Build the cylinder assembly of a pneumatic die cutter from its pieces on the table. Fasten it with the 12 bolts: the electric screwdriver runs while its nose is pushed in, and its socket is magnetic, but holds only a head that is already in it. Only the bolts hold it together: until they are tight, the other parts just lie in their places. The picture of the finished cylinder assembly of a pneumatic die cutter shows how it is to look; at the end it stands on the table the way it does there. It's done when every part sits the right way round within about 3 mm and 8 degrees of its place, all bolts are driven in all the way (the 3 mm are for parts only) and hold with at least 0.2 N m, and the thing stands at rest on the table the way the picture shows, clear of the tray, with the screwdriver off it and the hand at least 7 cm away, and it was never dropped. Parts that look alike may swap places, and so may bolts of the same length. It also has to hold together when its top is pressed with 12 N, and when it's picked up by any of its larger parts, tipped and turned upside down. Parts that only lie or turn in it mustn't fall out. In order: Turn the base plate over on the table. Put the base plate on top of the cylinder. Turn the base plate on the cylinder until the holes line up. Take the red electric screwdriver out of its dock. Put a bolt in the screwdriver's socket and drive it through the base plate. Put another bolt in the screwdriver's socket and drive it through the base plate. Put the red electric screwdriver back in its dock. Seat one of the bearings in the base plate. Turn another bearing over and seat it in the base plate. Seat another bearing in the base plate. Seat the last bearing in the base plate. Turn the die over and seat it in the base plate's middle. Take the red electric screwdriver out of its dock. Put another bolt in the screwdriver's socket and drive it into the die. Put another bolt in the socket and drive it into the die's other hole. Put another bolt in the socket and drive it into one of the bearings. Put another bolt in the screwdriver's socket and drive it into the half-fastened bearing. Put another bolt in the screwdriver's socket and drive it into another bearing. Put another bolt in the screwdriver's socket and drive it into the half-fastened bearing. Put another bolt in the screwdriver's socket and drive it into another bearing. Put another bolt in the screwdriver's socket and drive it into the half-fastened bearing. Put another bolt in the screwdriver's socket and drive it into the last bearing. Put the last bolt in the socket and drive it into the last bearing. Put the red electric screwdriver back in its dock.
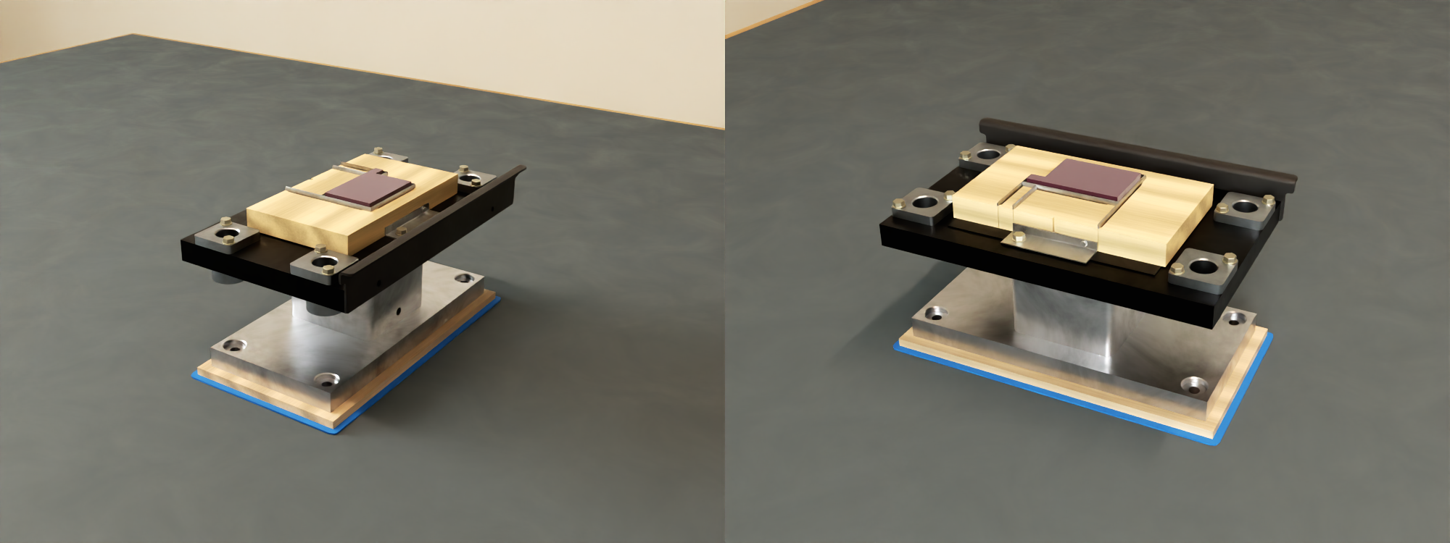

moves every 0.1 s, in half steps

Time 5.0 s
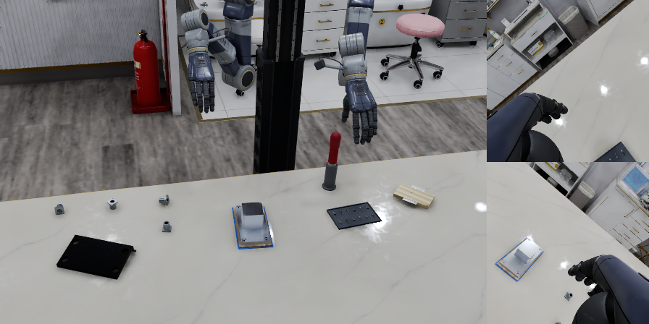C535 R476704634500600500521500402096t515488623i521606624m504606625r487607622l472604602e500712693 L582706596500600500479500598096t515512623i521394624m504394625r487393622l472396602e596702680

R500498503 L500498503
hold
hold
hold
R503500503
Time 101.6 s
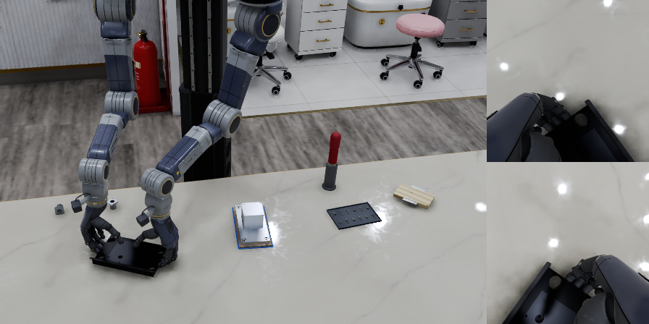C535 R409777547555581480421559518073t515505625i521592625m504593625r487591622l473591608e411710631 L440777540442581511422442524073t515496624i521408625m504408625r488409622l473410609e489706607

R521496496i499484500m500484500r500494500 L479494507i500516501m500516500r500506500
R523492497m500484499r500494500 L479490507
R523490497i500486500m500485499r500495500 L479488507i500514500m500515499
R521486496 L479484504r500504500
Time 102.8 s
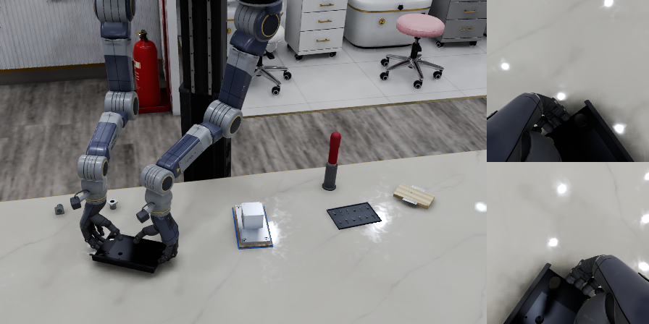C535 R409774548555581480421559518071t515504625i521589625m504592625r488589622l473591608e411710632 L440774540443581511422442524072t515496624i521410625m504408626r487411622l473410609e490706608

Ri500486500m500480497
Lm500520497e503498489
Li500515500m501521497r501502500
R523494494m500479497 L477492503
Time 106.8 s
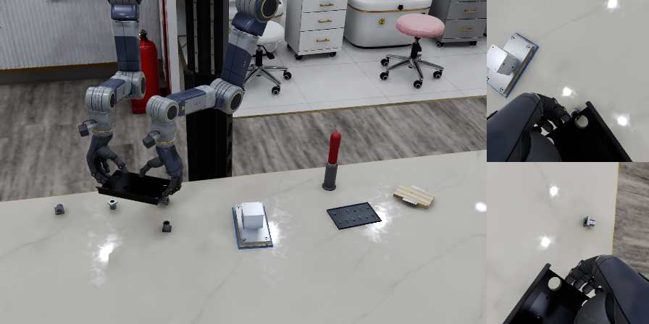C535 R410743584555581478421558518070t515505625i521589625m504590625r487590621l473591608e412709665 L441743576442581509422442525071t515496624i521411625m504409625r487410621l473410609e490705642

Ri500490500 Lm501529494
hold
Rm501472495 Lm500529494
Ri500491500 Li499510500
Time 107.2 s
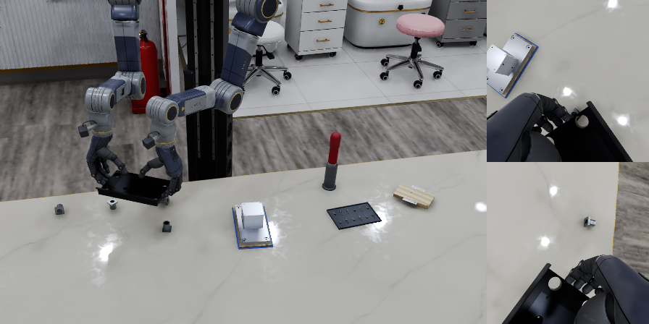C535 R410743584555581479421558518070t515505625i521589625m503590625r487590621l473591608e412709665 L441743575442581509422442525071t515496624i522411626m504409625r487410621l473410609e490705642

Lm500530494
hold
Rm501471495
Li500510499
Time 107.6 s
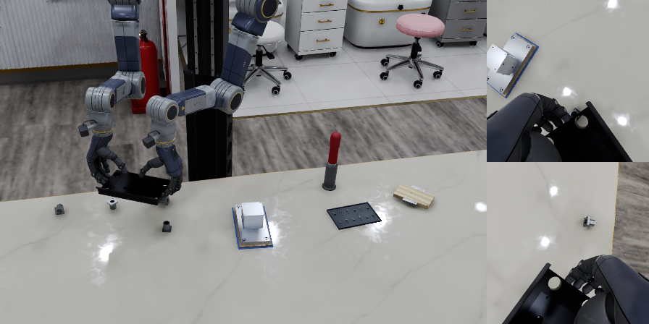C535 R410743584555581479421558518070t515505625i521589625m504591625r487590621l473591608e412709665 L441743575442581509422442525071t515496624i521411626m504410625r487410621l473410609e490705642

Lm501530493
hold
Li499509500
Li499508500
Rm500470494
hold
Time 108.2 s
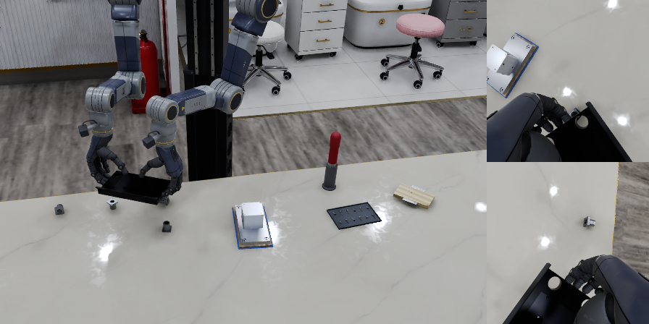C535 R410743584555581478421558518071t515505625i521589625m504591626r487590621l473591608e412709665 L441743575442581509422442525070t515496624i521412625m504410625r487410621l473410609e490705642

Li500507501
Ri500491501
Lm500530494
hold
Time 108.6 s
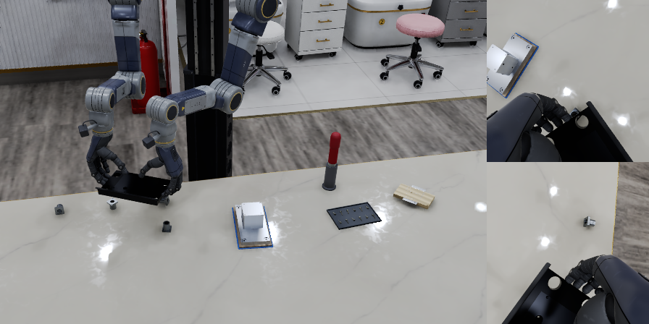C535 R410743584555581478421558518071t515505625i521590626m504591626r487590621l473591608e412709665 L441743575442581509422442525070t515496624i521411626m504410625r487410621l473410609e490705642

Rm500470493 Li499507500
Ri500490500
hold
Rm501470493
Rm501470493 Li500507500
hold
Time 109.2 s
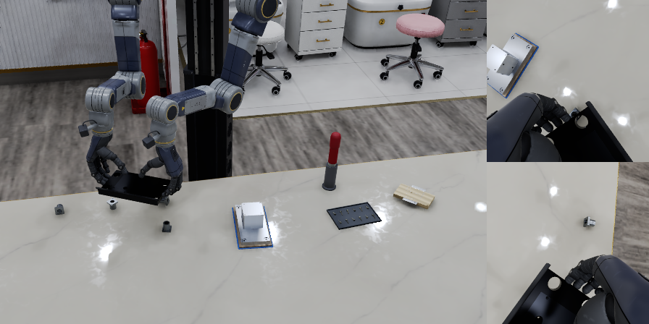C535 R410743584555581478421558518070t515505625i521589626m504590625r487590621l473591608e412709665 L441743575442581509422442525071t515496624i521411625m504410625r487410621l473410609e490705642

Ri500491500
Li500506500m501530493
Rm500470493
Ri500492500
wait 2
Li500506501
hold
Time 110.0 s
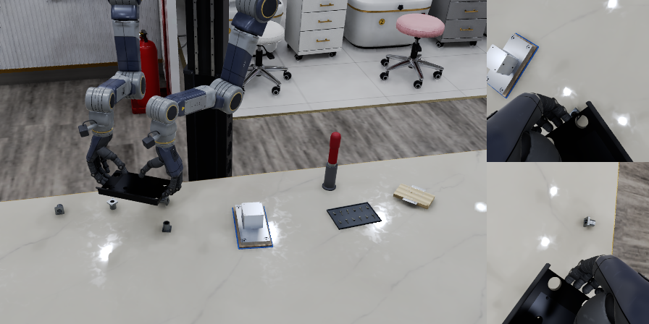C535 R410743584555581478421558518070t515505625i521589625m504590625r487590621l473591608e412709665 L441743575442581509422442525071t515496624i521411626m504410625r487410621l473410609e490705642

hold
hold
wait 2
R525492494i500493500 L477492508i499506500
R527488496 L479486507
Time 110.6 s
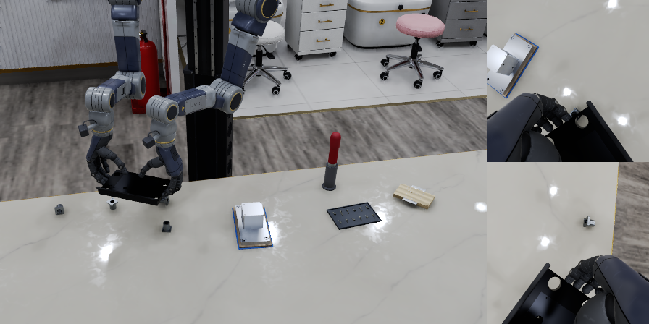C535 R410743584555581478421558518070t515505625i521589625m504590625r487590621l473591608e412709665 L441743576442581509422442525071t515496624i521411626m504410625r487410621l473410609e490705642

R534484494 L486484508
R547484496 L500484508
R562490494 L516490507501504510500
R578502493 L533500507
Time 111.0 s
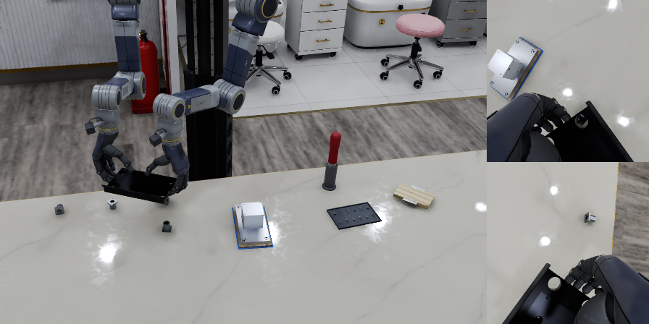C535 R416741584555581479421558518070t515505625i521589625m504590625r487590621l473591608e412709665 L447741575442581510423442525071t515496624i521411626m504410625r487410621l473410609e492706643

R589510493497500492500 L545506506i500506500m500530493
R598512496 L549508504
R599510497 L549508504500504508500
R600504496 L552508507i500506500
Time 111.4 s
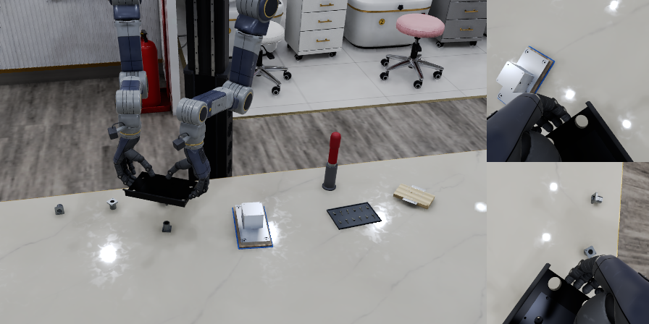C535 R431744584554581478421558519070t515505625i521589625m504590625r487590621l473591608e415709665 L462744575442581510423441526071t515496624i521411625m503410625r487410621l473410609e498709647

R603500496494500492500 L552506507501504507500
R603500493 L549504507
R603502493496500490500i499494501 L548504509
R605502492 L551502509500504508500m501531493
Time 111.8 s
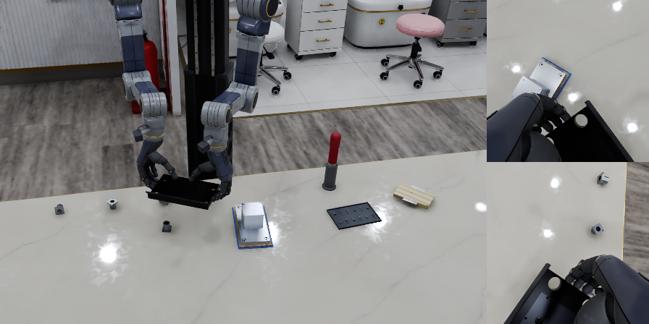C535 R448746583554581478421558520071t515505625i521590625m504591625r487591621l473591608e418708662 L478746575443581511423442526072t515496624i521410625m503409625r487410621l473410609e504710651

R605504495496500490500m501469493 L552502507
R605502495r500499500 L554504506
R603500496i500492500 L552508504503504508500
R602498497r500498500 L552510504
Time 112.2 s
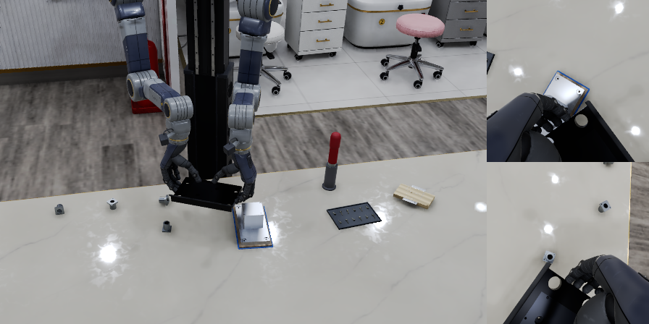C535 R465748583554581478421558520071t515505625i521590625m504591625r487591621l473591608e423706658 L495747575442581511423442527072t515496624i521410625m503409625r487410621l473410609e507711653

R600500499494502489500i500492500 L552512504i500507500
R602500497 L554508506500504508500
R603500496 L554506509
R602496497494500492500 L554506509501504507500i500507501
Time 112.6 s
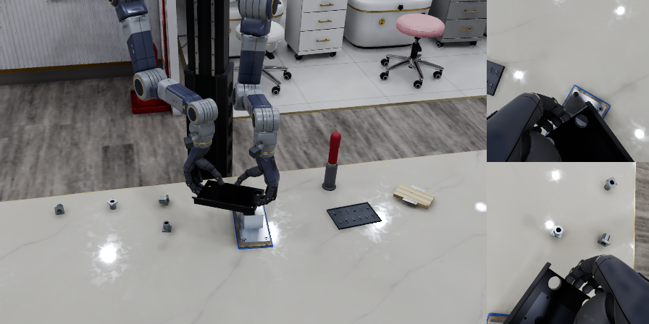C535 R482751584553581477421558521071t515505625i521590625m504591625r487590621l473591608e431702654 L512749574442581512424442529071t515496624i521411625m504409625r487410621l473410609e508711652

R596496500r500498501 L549508507
R591500497 L544512504
R578502496 L533516504
R561502496 L514520506m501531493
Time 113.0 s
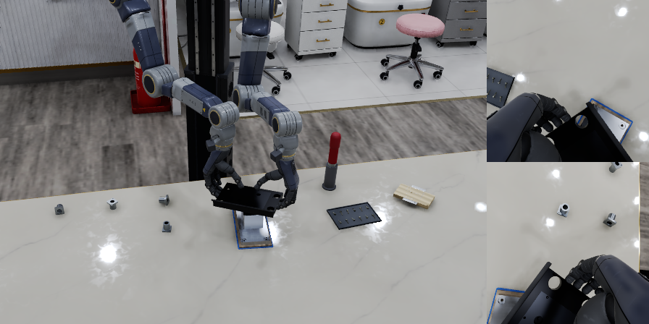C535 R495754584553582476421557521070t515505625i521590625m504590625r487590622l473591608e439697650 L525752574442581512424442530071t515496624i521411626m504409625r487410621l473410609e508711649

R544502496494502489500r500499500 L497520506
R531500494 L486516506503502508500i501506500
R524496493i500492501 L479510507
L476506507
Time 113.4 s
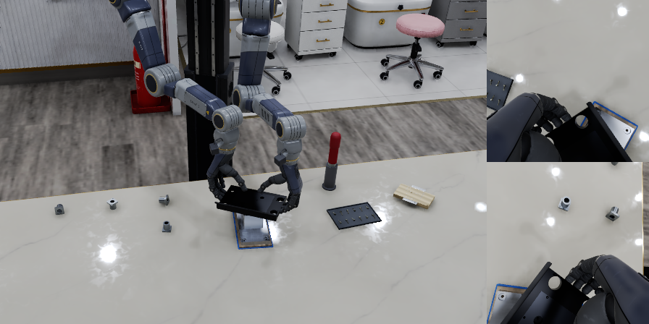C535 R497757585553581476421558522070t515505625i521590625m504588625r487589622l473591608e440696649 L527755574442581512425441530070t515496624i522411625m504411625r487410621l473410609e509711649

R523488492496498490500 Lm501529493
Ri500491500r500499499 L477502508503502506500i500506500r501501501
Rm501472493
Rr500500499
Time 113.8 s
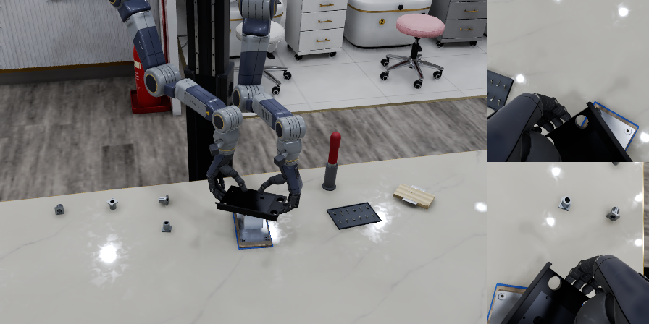C535 R497757585553581476421558522069t515505625i521589625m504588625r487589621l473591608e440696649 L527755574443581512424442530070t515496624i522411625m504411625r488410622l473410609e509711649

Rm501473494 Li499506501m501528494
Rr500501500 Li499505501
R524486493i500492500m500474494
R524490493 L476504507
R525492492m500474495 L477508506m500528495
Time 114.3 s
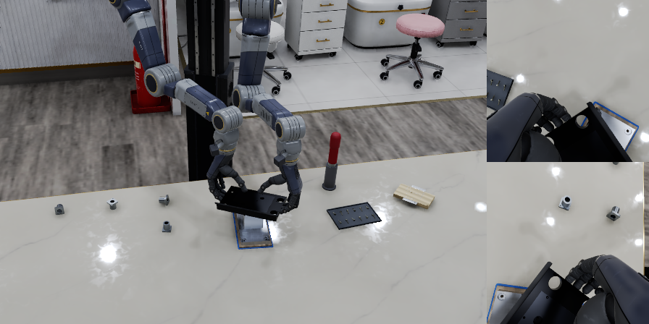C535 R497757585553581476421558522069t515505625i521589625m504588625r487590621l473591608e441696649 L527755574443581512424442530070t515496624i521411626m505411625r488409622l473410609e509711649

R524496490 L477512506r499502500
R524496490m500475495 L477514508
R523496492 L477512508
R524492493 L477510508m501527495r500502499
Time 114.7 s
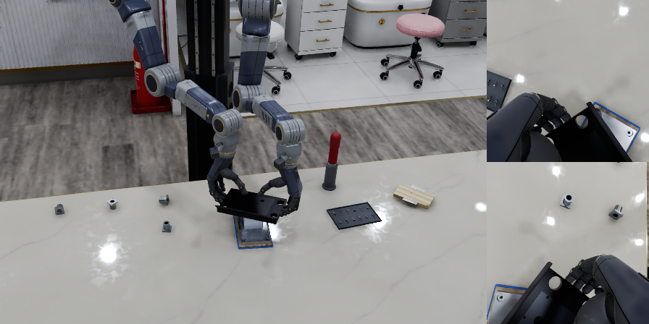C535 R497760584553581476421558522069t515505625i521590625m503588625r487590621l473591608e441696649 L527757573443581512424442530070t515496624i521411626m504411625r487410622l473410609e509711649

R523490492i501491501m501475496
L476504510
Rm501476496
Li499506500
hold
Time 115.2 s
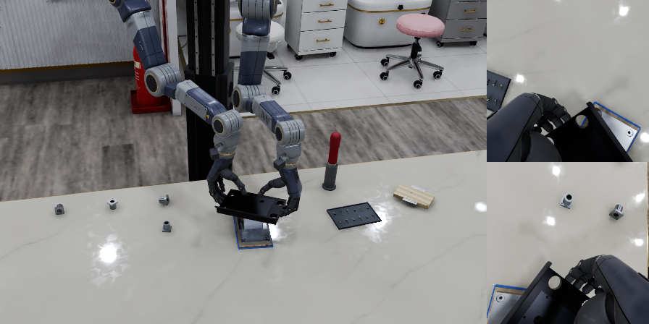C535 R497760584553581476421558522070t515505625i521590625m504589625r487590621l473591608e441696649 L527758574443581512424442530070t515496624i521411625m504411625r487410621l473410609e509711650

Lm500527496r501501501
Rm500476496 Lm500526496
Ri500490500 L479504507i500506500
R521486493 L480504508
R518486493 L483502508
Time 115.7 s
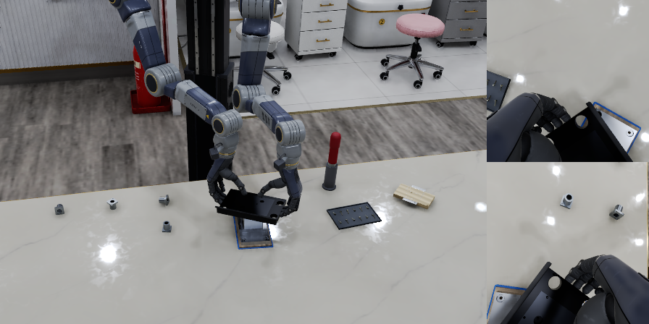C535 R497760584553581476421558522069t515505625i521589625m504588625r487590621l473591608e441696649 L527758574443581512424442530070t515496624i521411625m503412625r488410622l473410609e509711649

R517488494i500490501m500477497 L484502507
R513488496 L487502504m501525496r500501500
R511488497 L489500503m501524496
R510488496i499492500m501480496 L490498501i501504500m501523496r499499500
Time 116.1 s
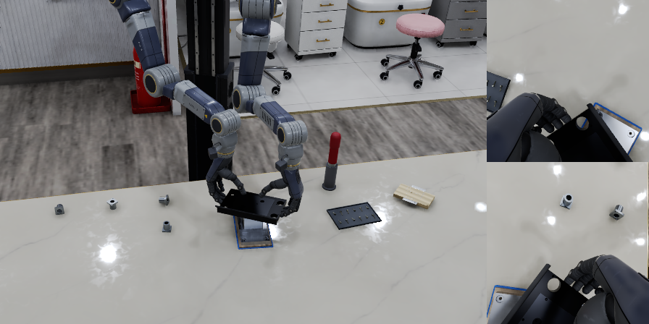C535 R496760585554581476422559521066t515505625i521586626m504585626r487590621l473591608e440697650 L528758573442580513425441530067t515496624i521414625m504414625r488411622l473410609e509711649

R508488497 L490498501i501502500m501521496
R504490499i500494500m501483497 L493500501m501520496
R503490500i500496500m500485497 L494500503i500500501m501518496
R500490500i500497500m500487497 L496498501i500498501m501516497
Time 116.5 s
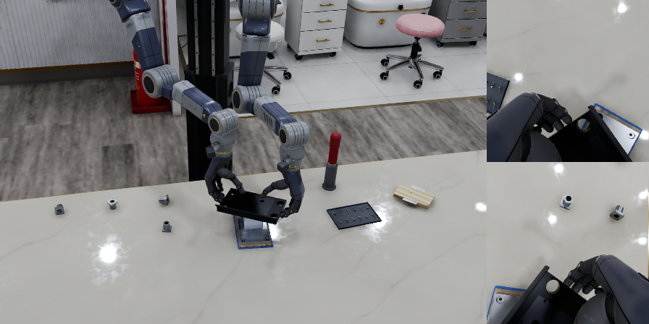C535 R495759585555580475423560521063t515505625i521584626m504582625r487590621l473591608e438698651 L528759573441580513426440530065t515496625i521414626m504418625r487410622l473410609e509710647

R499490501i500499500m500489498 L500496500i500497500m501513497
R497490503i500501500m500491498 L506496500i500497499m501511497
R493492504i500502500m500493498 L510496499m500508498
R487490507i500504500m500496499 L511490497m500504499
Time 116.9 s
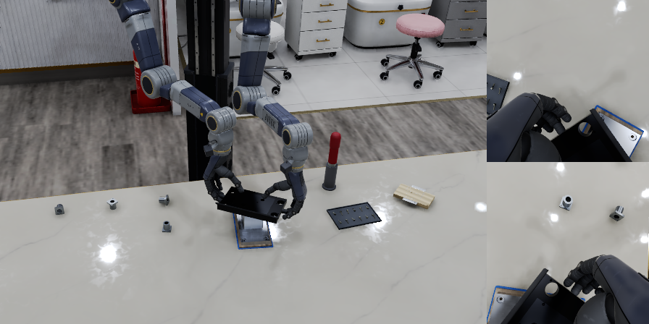C535 R494758585557578475424562520061t515505625i521585626m504577625r487590621l473591608e437699652 L530759572440579514427439530063t515496625i521411625m504425625r487410622l473410609e509710645

R482478507i500504500m500500499 L516474496m500500499
R479462507i500504499m500504499 L518458496m500496499
R482452507m500510501 L516448496m500493500
R487450507i500501500m500511502 L511448497m500489501
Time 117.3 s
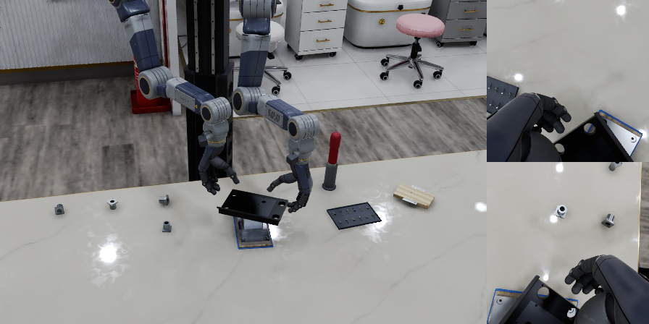C535 R491750586557578475424562520067t515505625i521589625m504583625r487590621l473591608e435701654 L534750571440579513426439530066t515496625i521411625m505419624r487410622l473410609e509709641

R492456506m500508501 L508454497m500490501
R494468506 L507466499
R497482503 L503482500
Rm500501500
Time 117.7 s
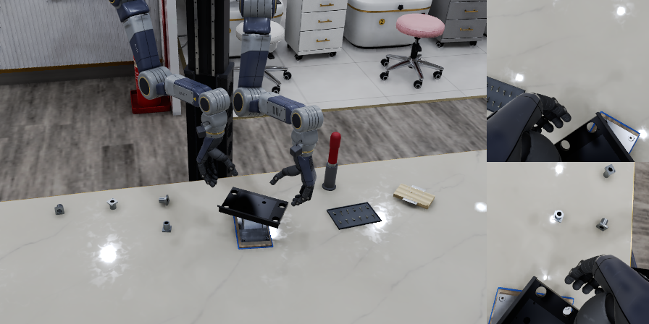C535 R490744587557579475424561520069t515505625i521589626m504589625r487590621l473591608e435701654 L535744570440579513426439530070t515496625i521411625m504411625r487410622l473410609e510708638

L499498504
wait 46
L497492503
L497484503
L497468503
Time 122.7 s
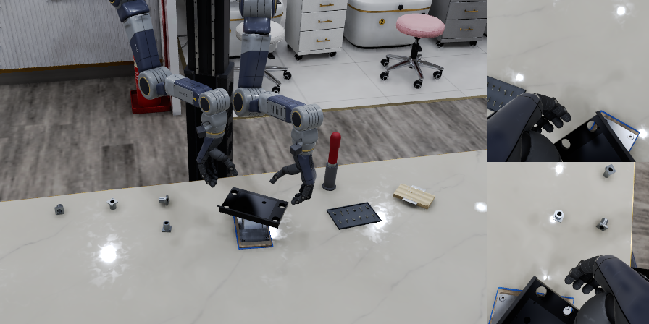C535 R490744587557579475424561520070t515505625i521589626m504589625r487590621l473591608e435701653 L535743570440579513426439530070t515496625i521411625m504411625r487410622l473410609e509708638

L499454504
L503440503
L503430503
L500432503
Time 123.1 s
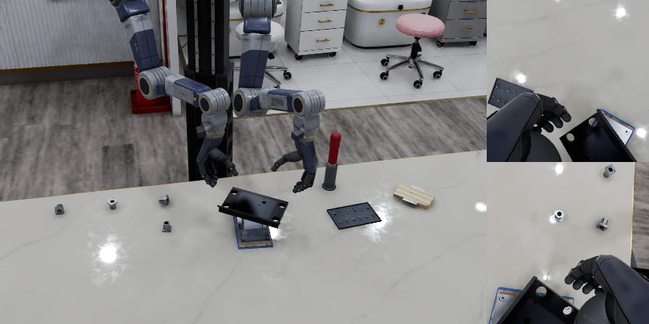C535 R490744587557579475424561520070t515505625i521589626m504589625r487590621l473591608e435701653 L535730571440579513426439530070t515496625i521411625m504411625r487410622l473410609e510706633

L499442501e487482462
L499454499e461472452
L497468500e451470453
R497500503 L496482501e462476467
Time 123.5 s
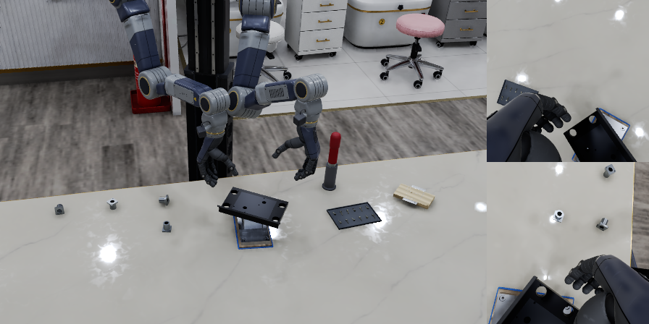C535 R490744587557579475424561520070t515505625i521589626m504589625r487590621l473591608e435701654 L535721570440579513427439530070t515496625i521411625m504411625r487410622l473410609e503701624

hold
hold
hold
hold
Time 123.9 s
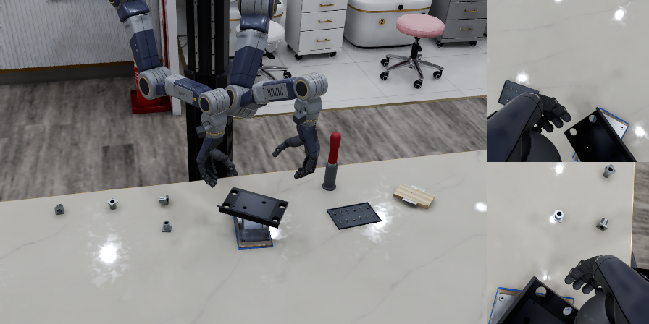C535 R490744587557579475424561520070t515505625i521589626m504589625r487590621l473591608e435701654 L535720570440579514427439530070t515496625i521411625m504411625r487410622l473410609e501700623

hold
L497498503 B500500504
B499500515
B499501530
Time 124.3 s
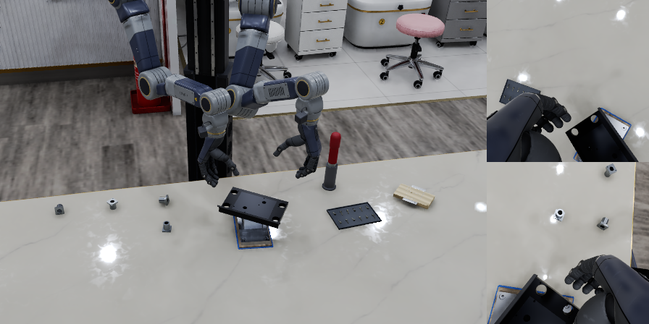C535 R492745587557578476423562519070t515505625i521589626m504589625r487590621l473591608e435701653 L537720572440579513426439529070t515496625i521411625m504411625r487410622l473410609e503700623

B499501545
B498501557
B498501565
B498502569
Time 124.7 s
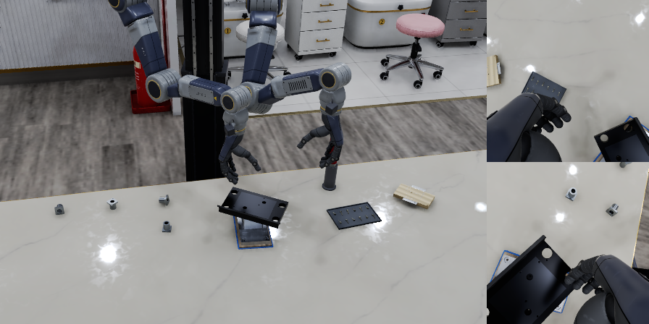C535 R509745593560579485421561506070t515505625i521589626m504589625r487590621l473591608e443701649 L557720585439579503422439516070t515496625i521411625m504411625r487410622l473410609e514700631

B498502570
B498501566
B498501558
R496498501 B498501548
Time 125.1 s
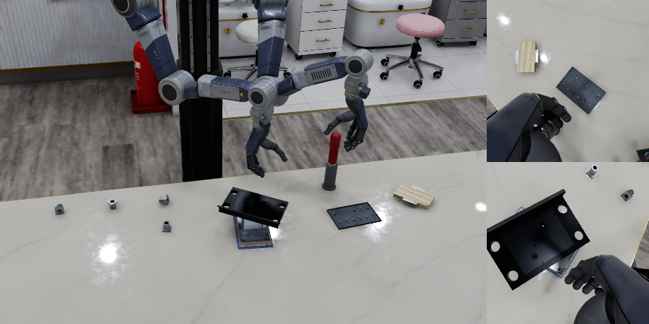C535 R529744605562579498422561490070t515505625i521589626m504589625r487590621l473591608e453701646 L577720606439579490421439500070t515496625i521411625m504411625r487410622l473410609e526700642

B499501535
B499500519
hold
hold
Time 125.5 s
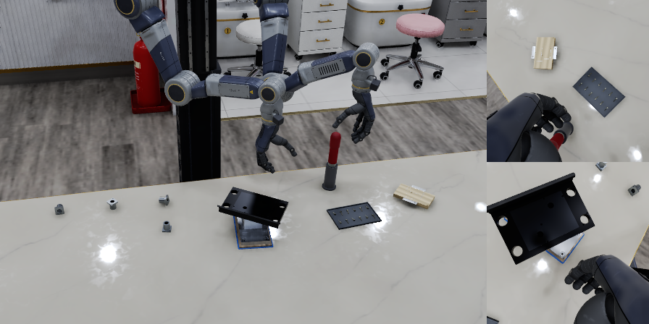C535 R535744610562579502422561485070t515505625i521589626m504589625r487590621l473591608e456701646 L583720614440579486421439495070t515496625i521411625m504411625r487410622l473410609e530700647

hold
hold
hold
hold
